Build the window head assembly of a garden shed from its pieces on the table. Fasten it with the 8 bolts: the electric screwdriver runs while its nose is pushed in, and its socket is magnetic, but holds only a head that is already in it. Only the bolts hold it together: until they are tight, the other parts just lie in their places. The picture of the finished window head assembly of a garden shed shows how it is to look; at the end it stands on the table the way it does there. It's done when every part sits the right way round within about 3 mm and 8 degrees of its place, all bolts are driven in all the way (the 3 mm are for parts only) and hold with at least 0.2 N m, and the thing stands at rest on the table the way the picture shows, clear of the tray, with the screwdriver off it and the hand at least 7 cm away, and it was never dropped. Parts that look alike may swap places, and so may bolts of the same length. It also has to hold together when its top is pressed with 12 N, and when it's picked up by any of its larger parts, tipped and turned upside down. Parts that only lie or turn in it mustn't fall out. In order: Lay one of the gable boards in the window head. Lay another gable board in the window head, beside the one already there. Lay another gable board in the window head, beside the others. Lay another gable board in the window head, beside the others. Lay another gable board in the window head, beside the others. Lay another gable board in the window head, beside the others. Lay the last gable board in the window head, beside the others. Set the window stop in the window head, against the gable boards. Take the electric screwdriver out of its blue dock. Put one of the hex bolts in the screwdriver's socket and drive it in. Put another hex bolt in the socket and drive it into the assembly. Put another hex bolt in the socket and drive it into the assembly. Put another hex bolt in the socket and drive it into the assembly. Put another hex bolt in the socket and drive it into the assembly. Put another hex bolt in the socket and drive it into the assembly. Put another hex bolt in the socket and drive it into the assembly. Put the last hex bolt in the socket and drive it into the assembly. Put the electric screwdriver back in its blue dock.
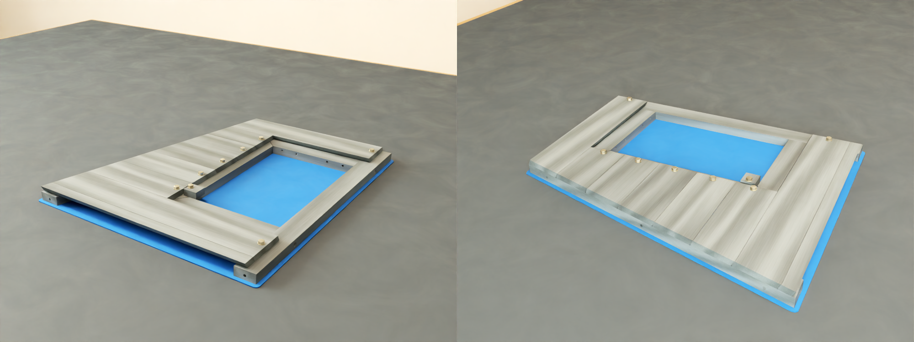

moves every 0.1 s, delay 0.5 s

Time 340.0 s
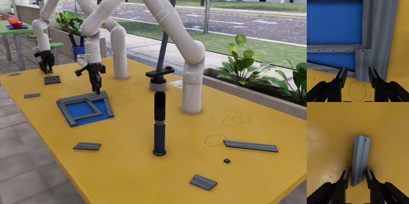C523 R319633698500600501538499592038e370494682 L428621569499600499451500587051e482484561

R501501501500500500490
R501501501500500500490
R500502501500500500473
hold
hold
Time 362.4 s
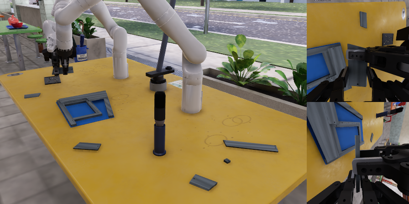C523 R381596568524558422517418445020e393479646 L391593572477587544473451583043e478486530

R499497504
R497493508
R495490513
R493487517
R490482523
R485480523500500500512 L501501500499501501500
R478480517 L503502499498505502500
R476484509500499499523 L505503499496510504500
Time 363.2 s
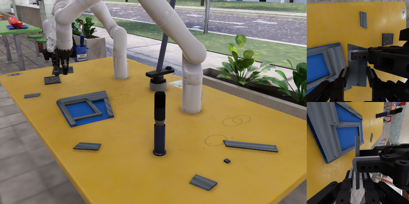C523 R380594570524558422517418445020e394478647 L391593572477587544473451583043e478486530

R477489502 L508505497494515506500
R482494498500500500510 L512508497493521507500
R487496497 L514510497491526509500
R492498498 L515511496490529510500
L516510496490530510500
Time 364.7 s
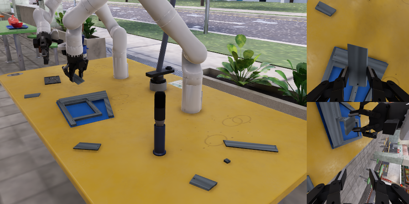C523 R364581580523557422517418445054e395475654 L407604568487594532577489563043e480486523

L516510496494534505500
L516511495494534504500
L517512495495534504500
L516512496495534504500
L516512496495533503500
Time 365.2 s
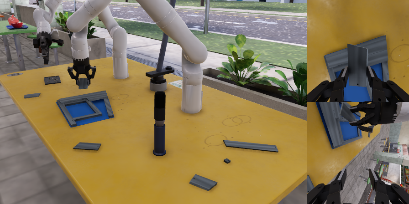C523 R365581580523557422517418445054e395475654 L416610565492596526600506506043e479487519

L516511497496532502500
L514512496496530502500
L512516497497524501500
L508518498498517501500
L504517499499509500500
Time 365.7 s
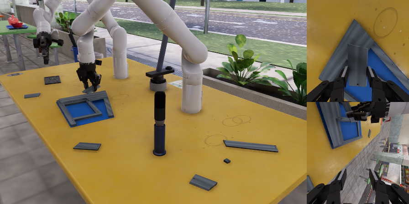C523 R364581580523557422517418445054e395475654 L424616563498598519582512445043e478490514

L502513500500503500500
L500507501
L500502500
hold
hold
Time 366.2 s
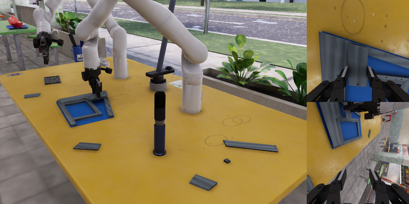C523 R365581580523558422517418445054e395475654 L430624561503599513550510414043e474495512

hold
hold
hold
hold
hold
hold
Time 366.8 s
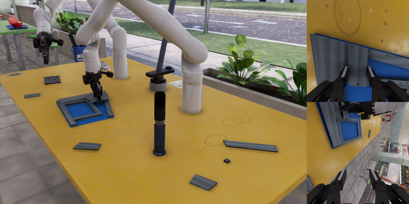C523 R364581580523557422517418445054e395475654 L431627561503599513549510414043e473496512

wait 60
L500500500501501501500
L500501501502501501500
L500501501502500501500
hold
L500500501501500501500
L500500500501500501500
L500500500501500501500
L500501500501500501500
L500501501501500501500
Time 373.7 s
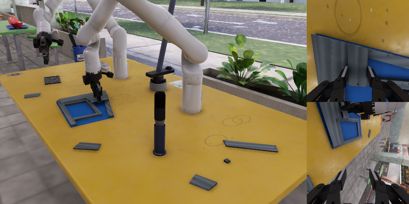C523 R364581580523557422517418445054e395475654 L431627562502599516549513414043e473496510

L500502501
L500502500
L500502500501500500500
L500502500
L500502500
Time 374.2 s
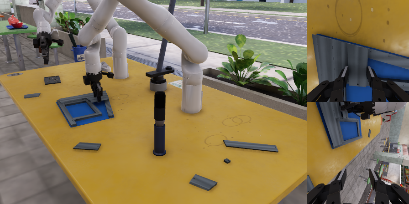C523 R365581580523557422517418445054e395475654 L431628562500598517548515414043e474496509

hold
L500500500500500500515
L500500500500500500503
L500500500500500500507
hold
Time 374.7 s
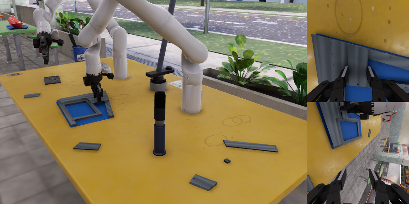C523 R364581580523557422517418445054e395475654 L430629562500598518549516414043e473497508

L500500500499500500500
L500499500498500500500
L500498500497500500500
L500498500497500500500
L500499500497500499500
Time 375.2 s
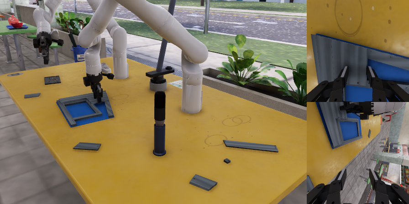C523 R365581580523557422517418445054e395475654 L430629562500598518549516414050e473497508

L500498500495500499500
L500497499492500499500
L499496500491500499500
L501496498491500499500
L504498494493500499500
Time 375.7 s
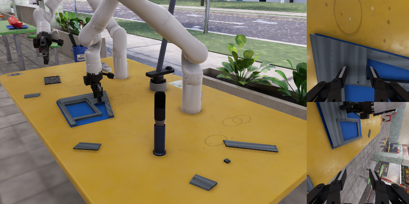C523 R365581580523557422517418445054e395475654 L431628562500599514549512413051e473496512

L505502491
L504506492
L502505497
L501503500
L500500500
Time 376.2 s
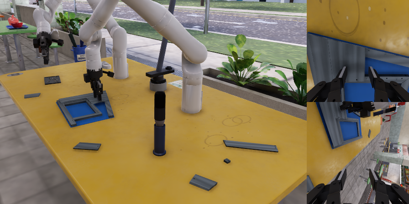C523 R365581580523557422517418445054e395475654 L431626561502600500549499413051e472493523

L500496500
L499490501
L499485501
L499484501
L499486501
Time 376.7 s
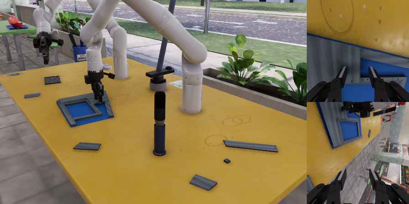C523 R365581580523557422517418445054e395475654 L432628559502600499549498413051e472493522

L500491501
L500496501
hold
hold
hold
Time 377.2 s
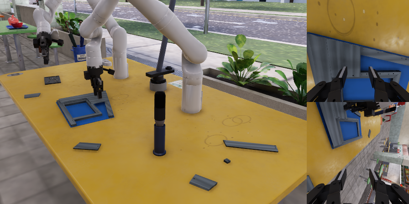C523 R365581580523557422517418445054e395475654 L432621559502600499549498413051e475490522

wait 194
L500500500500500500496
R502500499500498502500 L500494499
R504500497499495505500 L499486498499499500500
R508500493498491510500 L499482488499491500500
R511501490498488514500 L501485476500482500500
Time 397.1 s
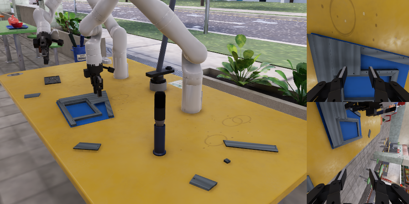C523 R365581580523557422517418445054e395475654 L432620560502600499549498413051e476489522

R515501487498483518500 L502492463499474501500
R516501486497480522500 L502499459499469501500
R518500484496477524500 L502503454499467500500
R519500484496476524500 L501503453500466501500
R518501484496476523500 L501503455500467501500
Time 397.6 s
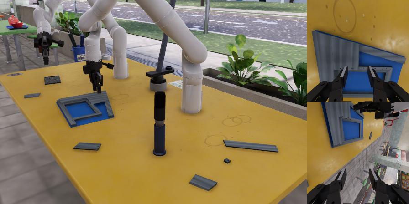C523 R368582577525559423534420450054e397474653 L432614554502600499560498420047e481486520

R518501484496476522500 L502503454499467501500
R518501483496476522500 L501503454499467501500
R518500484495475522500 L501503454499466502500
R518501485495474521500 L501504455499466502500
R518501485495474520500 L501503455499467501500
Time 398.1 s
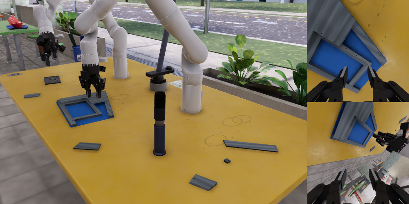C523 R377582569529566431580443479054e402472650 L432615531501600499595498468047e487482514

R519501485495474519500 L501503455499467501500
R518501484494474519500 L502504454499467502500
R518501485494473519500 L501503454499467502500
R519501484494473518500 L502503453499467502500
R518501484494473517500 L501503455499467502500
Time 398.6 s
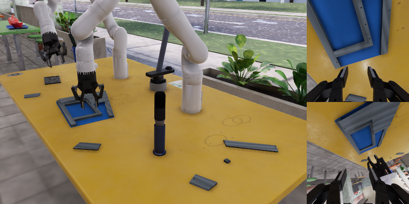C523 R387582560533573439594479526054e405472647 L433616507500600497595500530047e489483509

R519501484493472516500 L502503455500467501500e495508491
R519501485493471516500 L501503457500468502500
R518501485493471515500 L501505458499470502500
R519501484493471514500 L501511467499477501500
R517501484493471514500e496507488 L500517478499484501500
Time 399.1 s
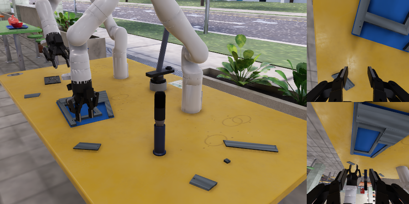C523 R397583551535578448570514570054e407473642 L433618482499600496559504581047e489486503

R519501484493471514500 L501520490500491501500
R518501484492471513500 L501516495
R520501484492470511500 L500508498
R517501485492470511500
R516501485493472510500
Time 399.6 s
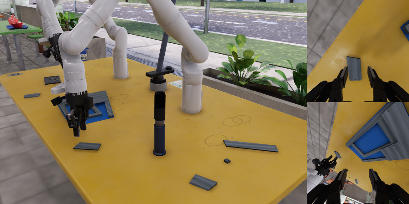C523 R407584543539582458517538591054e406476636 L433623463499600496515504599047e485492497

R515501487494475508500
R512501490495480506500
R509501492495485505500
R507501495497489503500
R504500496498493502500
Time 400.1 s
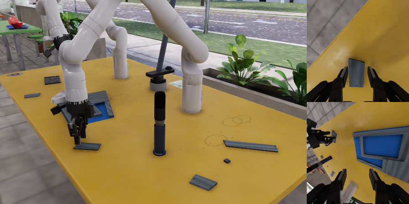C523 R416584535540586468459548578054e404480627 L434627461499600496512505599047e483494496

R502499498499497501500
hold
hold
hold
hold
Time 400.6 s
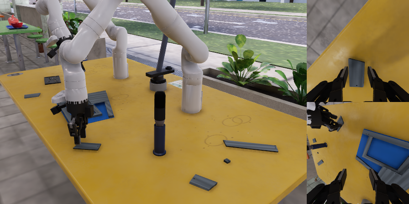C523 R421584531541587473436548560054e404483622 L434627462498600495512505599047e483494496

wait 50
L500503501
L500507501
L500509502500500499500
L500506501
L499503500
L500503500
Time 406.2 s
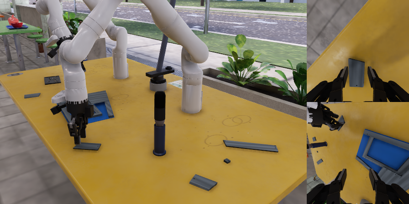C523 R421584531541587473436548559054e404483622 L434627462498600495512505599047e483494496

L499503501
L499503500
L500503500
L500503499
L500502499
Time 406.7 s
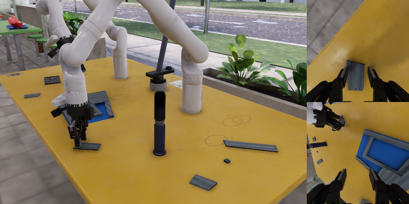C523 R421584531541587473436548559054e404483622 L434630462499600495512505599047e482496496

L500503498
hold
L500502499
L501502500
hold
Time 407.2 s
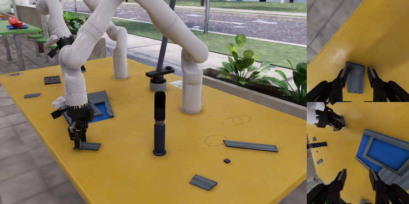C523 R421584531541587473436548559054e404483622 L433632462499600495512505599048e481497495

hold
hold
hold
hold
hold
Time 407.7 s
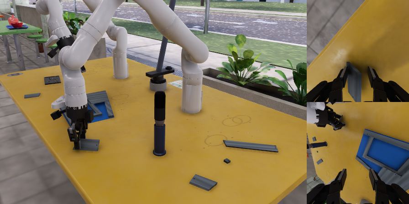C523 R421584531541587473436548559054e404483622 L433632461499600495512505599048e481497495

hold
hold
hold
hold
hold
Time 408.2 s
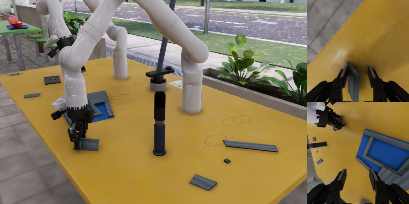C523 R421584531541587473436548559054e404483622 L433632461499600495512505599047e481497495

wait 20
L500501500500500500490
hold
hold
hold
hold
hold
L500502498501500500500
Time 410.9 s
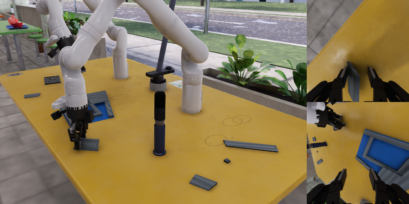C523 R421584531541587473436548559054e404483622 L433632462499600496512505599039e481497495

L500502497504500500500
L500502497504500500500
hold
L499501499
L499501499500500500490
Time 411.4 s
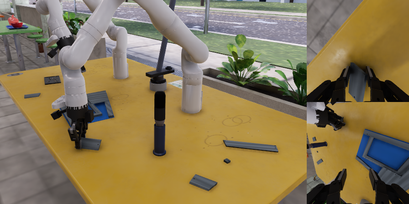C523 R421584531541587473436548559054e404483622 L433632462499600496512504599038e481497494

L499501499500500500490
L499501499500500501490
L500502501500500501470
L500502500500500500500
hold
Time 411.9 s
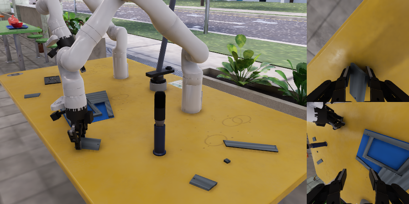C523 R421584531541587473436548559054e404483622 L433632461500600500512500599037e482499491

hold
hold
hold
hold
hold
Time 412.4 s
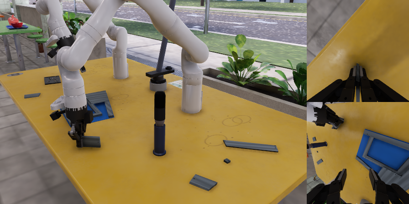C523 R421584531541587473436548559054e404483622 L433632461499600500512500599005e482499491

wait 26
L500497500
L500490500
L500478502501496501500
L499468506502489502500
L500472512504481503500
L499483518505473503500
L500491520507469503500
L498491521507468503500
L499492519508468503500
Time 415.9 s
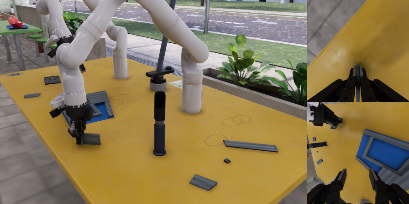C523 R421584531541587473436548559054e404483622 L433626462498600501508499600005e485494494

L499493521509468503500
L500493520510468502500
L499492520510469501500
L499492521511469500500
L499493521512469500500
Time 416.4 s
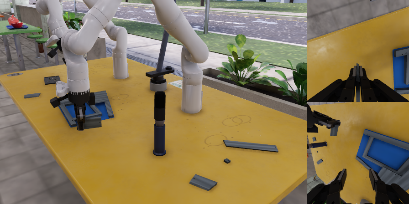C523 R421584531541587473436548559054e404483622 L433618471490599509457487589005e490487499

L499493520512469499500
L499493520513470498500
L499493521514470498500
L500493520514470498500
L499493521515471497500
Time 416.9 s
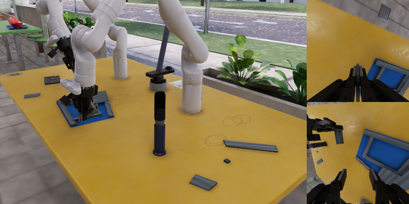C523 R421584531541587473436548559054e404483622 L432614483480596519416473546005e494482503

L498493521515471496500
L499492521516472496500
L500492521517472495500
L500493520518472495500
L498493521518473494500
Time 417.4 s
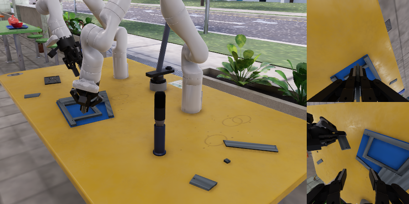C523 R421584531541587473436548559054e404483622 L432610493470591527405473486005e497479506

L499492521518474494500
L499493521519474493500
L499493520519474493500
L500493521520475492500
L500492521521476492500
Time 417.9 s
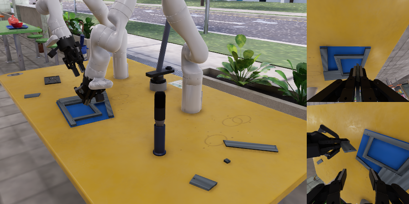C523 R421584531541587473436548559054e404483622 L432606504461584536425494434005e499477508

L500492520521476491500
L499492520521477491500
L499492521522478491500
L499493521523478490500
L499493520523479490500
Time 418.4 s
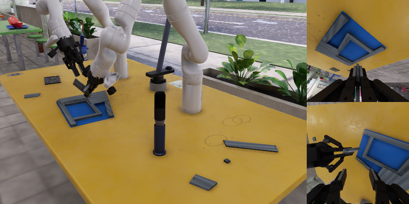C523 R421584531541587473436548559054e404483622 L431602516453576544467531411005e500475510

L499494519521481490500
L500494517520483491500
L500495514517487493500
L499496510513490494500
L500497507509493496500
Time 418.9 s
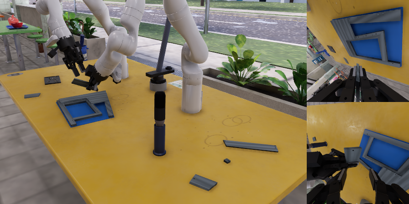C523 R421584531541587473436548559054e404483622 L431598527445566551512567427005e500475510

L500498505505496497500
L500499502503498499500
hold
hold
hold
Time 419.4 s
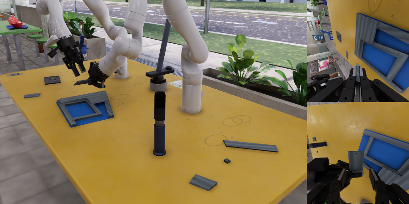C523 R421584531541587473436548559054e404483622 L431596534440558555539581457005e500476509

hold
hold
hold
hold
hold
hold
